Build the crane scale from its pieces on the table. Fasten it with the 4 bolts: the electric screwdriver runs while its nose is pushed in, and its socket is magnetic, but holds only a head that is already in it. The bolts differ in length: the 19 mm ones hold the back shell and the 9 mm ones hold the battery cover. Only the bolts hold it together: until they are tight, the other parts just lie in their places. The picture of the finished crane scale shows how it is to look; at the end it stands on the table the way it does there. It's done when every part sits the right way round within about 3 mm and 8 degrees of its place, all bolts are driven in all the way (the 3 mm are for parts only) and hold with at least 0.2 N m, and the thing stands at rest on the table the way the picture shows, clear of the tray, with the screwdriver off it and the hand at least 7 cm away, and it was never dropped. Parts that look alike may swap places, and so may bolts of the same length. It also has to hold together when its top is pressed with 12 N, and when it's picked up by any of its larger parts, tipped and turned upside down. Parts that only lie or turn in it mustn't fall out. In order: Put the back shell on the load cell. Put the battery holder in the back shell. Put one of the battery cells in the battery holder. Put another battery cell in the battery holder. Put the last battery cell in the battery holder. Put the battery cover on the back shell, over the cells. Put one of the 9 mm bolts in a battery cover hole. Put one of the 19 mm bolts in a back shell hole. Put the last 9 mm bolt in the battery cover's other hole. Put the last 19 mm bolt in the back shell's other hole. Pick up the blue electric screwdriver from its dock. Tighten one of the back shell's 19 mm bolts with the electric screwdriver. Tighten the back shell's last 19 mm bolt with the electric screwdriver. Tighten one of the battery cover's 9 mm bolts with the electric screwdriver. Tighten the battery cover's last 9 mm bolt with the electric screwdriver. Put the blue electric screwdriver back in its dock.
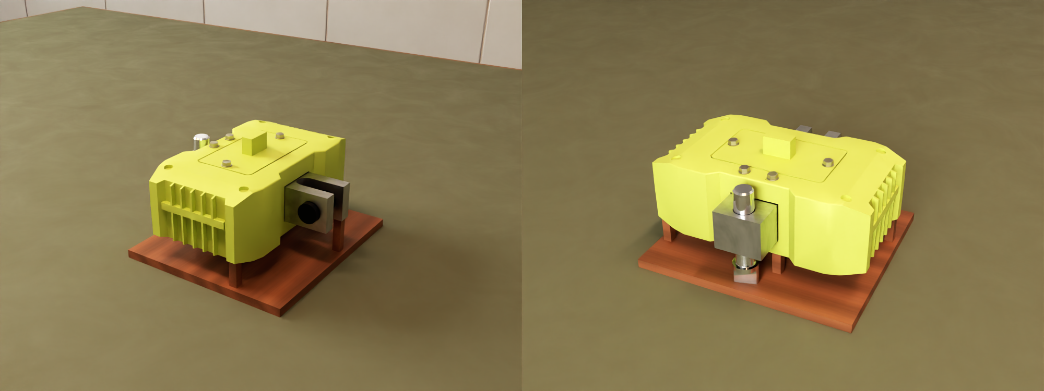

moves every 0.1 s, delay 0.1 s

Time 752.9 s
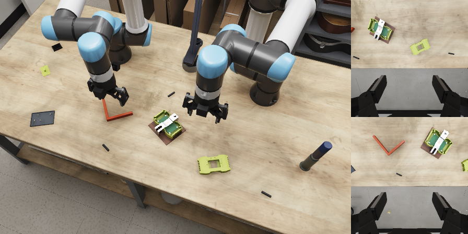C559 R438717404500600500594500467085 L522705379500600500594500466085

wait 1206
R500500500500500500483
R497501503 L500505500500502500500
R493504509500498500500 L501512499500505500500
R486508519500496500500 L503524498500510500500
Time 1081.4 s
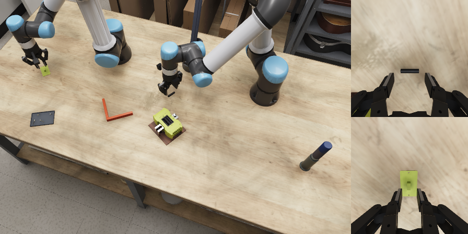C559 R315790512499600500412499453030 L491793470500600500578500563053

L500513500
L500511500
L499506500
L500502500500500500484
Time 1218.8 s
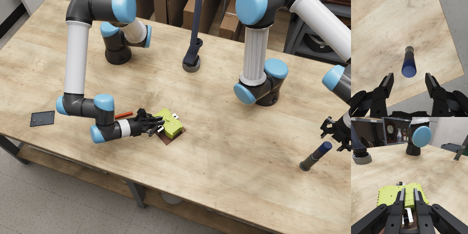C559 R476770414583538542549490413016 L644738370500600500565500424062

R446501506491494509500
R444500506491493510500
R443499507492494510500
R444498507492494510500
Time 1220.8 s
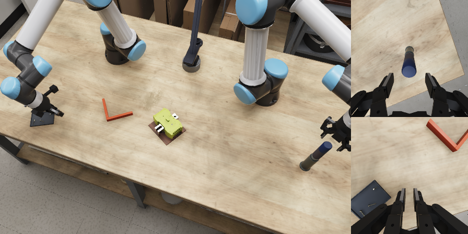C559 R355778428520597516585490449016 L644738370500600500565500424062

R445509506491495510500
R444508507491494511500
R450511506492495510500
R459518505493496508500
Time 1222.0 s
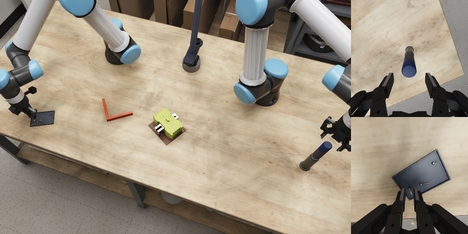C559 R322791432500600500591500459016 L644738370500600500565500424062

hold
hold
hold
hold
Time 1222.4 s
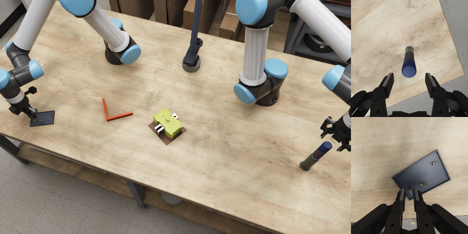C559 R322791432500600500591500459016 L644738371500600500565500424062

hold
hold
hold
hold
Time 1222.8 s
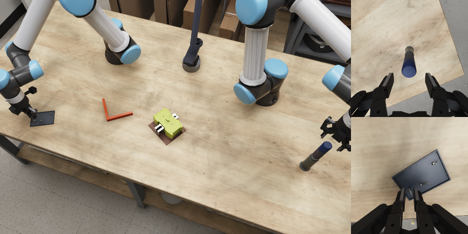C559 R322791432500600500591500459016 L644738371500600500565500424062

hold
hold
hold
hold
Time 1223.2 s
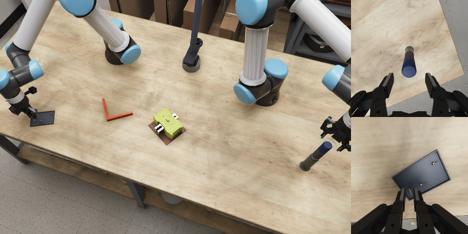C559 R322791432500600500591500459016 L644738371500600500565500424062

hold
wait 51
R500501500500500500494
R501504500
R501508500
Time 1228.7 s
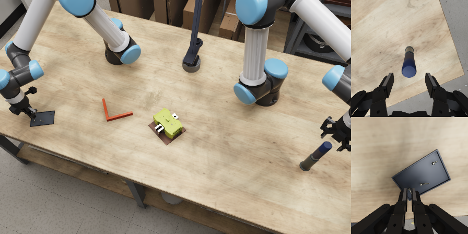C559 R322792432500600500591500459010 L644738370500600500565500424062

R501512500
R500514500
R500511500
R500507500
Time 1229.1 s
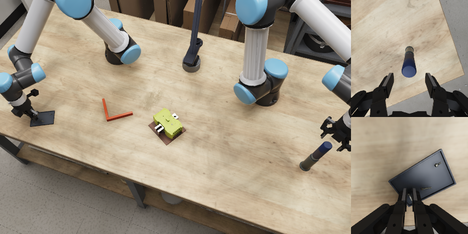C559 R322797432500600500591500459010 L644738370500600500565500424062

R500504500
hold
R500501500
R500501500500501500495
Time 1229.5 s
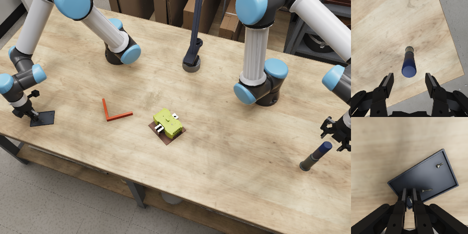C559 R322798432500600500591500459010 L644738370500600500565500424062

R500501500500501500495
R500501500500500500500
hold
hold
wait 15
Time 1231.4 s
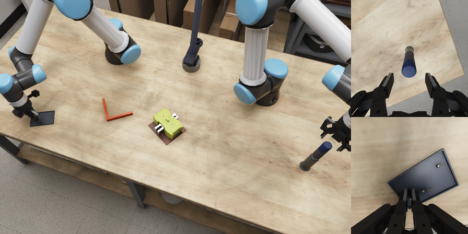C559 R322798432500600500591500459006 L644738370500600500565500424062

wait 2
R500498500
R500494501
R501494504
R503498508
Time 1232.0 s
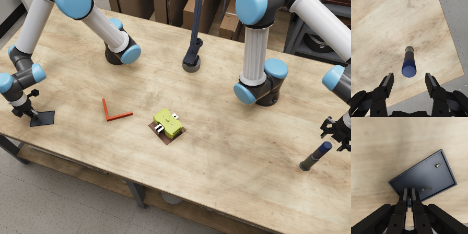C559 R322796433500600500591500458006 L644738370500600500565500424062

R503502508
R501505504
R500505501
R500503500500500500506
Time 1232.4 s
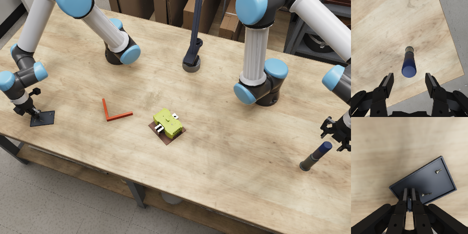C559 R323798435500600500591500459006 L644738370500600500565500424062

hold
R500500500
hold
hold
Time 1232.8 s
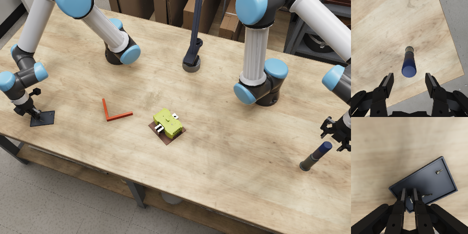C559 R323798435500600500591500459012 L644738370500600500565500424062

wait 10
R500499500500499500500
R500498500500496500504
R499495500500491500500
R499491500500487500500
R499488500500484500500
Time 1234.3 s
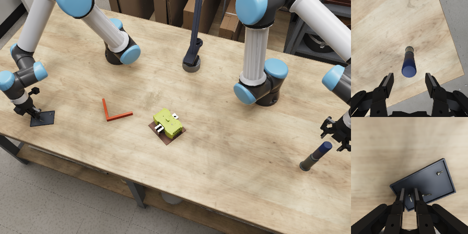C559 R323795435500600500595500470016 L644738370500600500565500424062

R499489500501483500500
R499492501501486500500
R499494501500490500500
R499496500
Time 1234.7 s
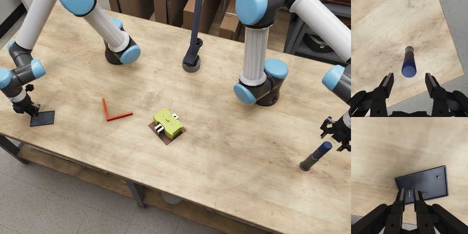C559 R323791435500600500600500491016 L644738370500600500565500424062

R499499500500498500500
hold
R500500500
hold
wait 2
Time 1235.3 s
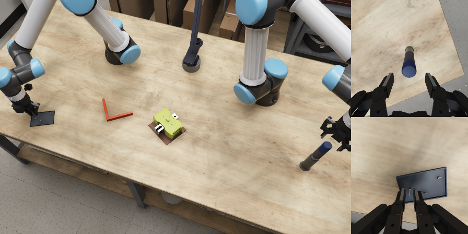C559 R322791435500600500600500492016 L644738370500600500565500424062

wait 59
R500502500500501500496
R500505500500502500500
R501509500
R501512500500501500500
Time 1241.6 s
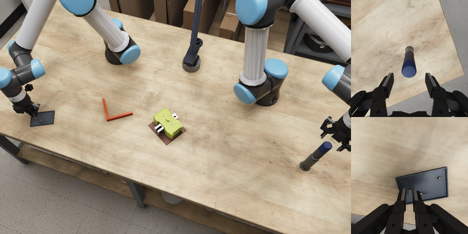C559 R322793435500600500600500491012 L644738370500600500565500424062

R500513500
R500511500500501500500
R500507500
hold
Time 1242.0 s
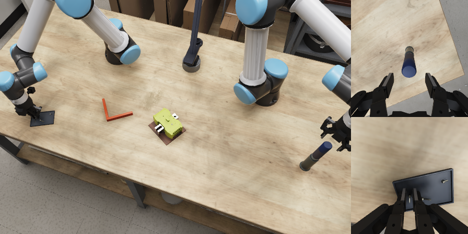C559 R323798435500600500599500489012 L644738370500600500565500424062

hold
hold
R500501500500500500496
hold
hold
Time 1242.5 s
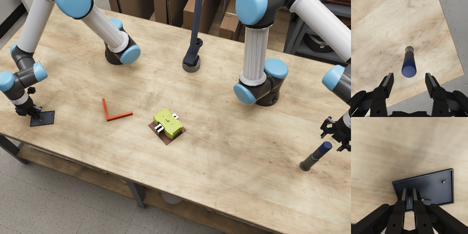C559 R323798435500600500599500489007 L644738370500600500565500424062

hold
R500501500500500500495
hold
hold
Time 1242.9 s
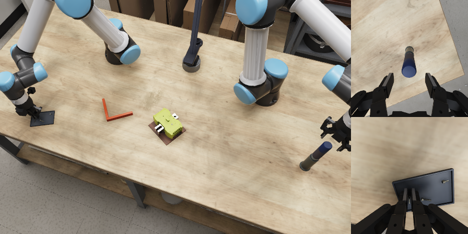C559 R323798435500600500599500489006 L644738370500600500565500424062

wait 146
R500500500
R500494500
R500486499
R503476500503502498500
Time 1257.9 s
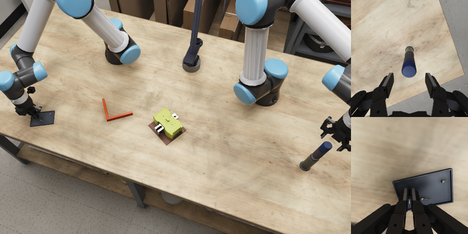C559 R323795435500600500599500489006 L644738370500600500565500424062

R508471501506504495500
R522475500508505494500
R537484499509506493500
R546489498511506492500
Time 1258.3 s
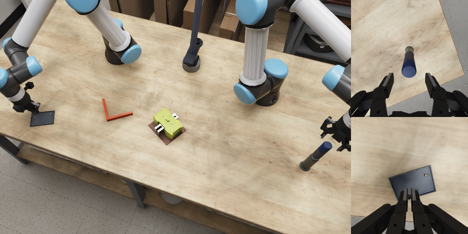C559 R332785435507599510598494482006 L644738370500600500565500424062

R551490498512507491500
R554489498512507491500
R554488498511507491500
R556487498511508491500
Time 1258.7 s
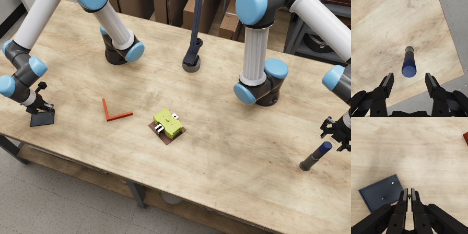C559 R354780434521595524595487470006 L644738370500600500565500424062

R556488498512508491500
R556490498512508491500
R555491497512508490500
R555492497511508490500
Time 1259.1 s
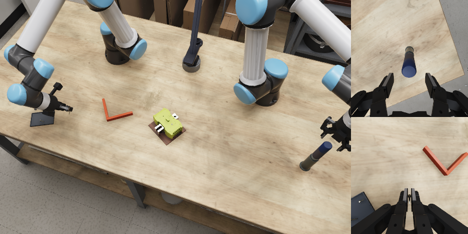C559 R378776433535586536588482457006 L644738370500600500565500424062

R554493498511507491500
R554492498512507491500
R553493498512508491500
R555493498512508490500
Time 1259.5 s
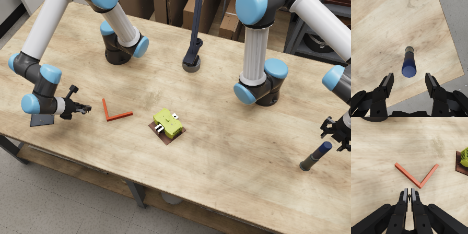C559 R401772432549574545581481444006 L644738370500600500565500424062

R554493498511508490500
R555494499511508491500
R555494500511508491500
R556495499512509491500
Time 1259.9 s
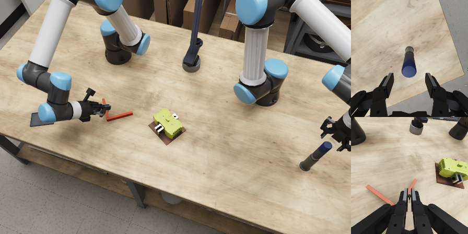C559 R425769431563560550572481433006 L644738370500600500565500424062

R556497498512509491500
R556498497511508491500
R556499497511508491500
R554499496511508491500
